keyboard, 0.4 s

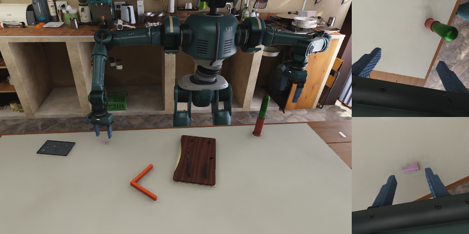R -344 737 943, 0 100 -1, -97 1 24, 56. L 523 495 959, 0 100 0, -9 0 100, 108. Base. Camera 1543, 1 55 83, 100 -2 0

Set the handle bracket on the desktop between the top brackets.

R> a1 f11 e2
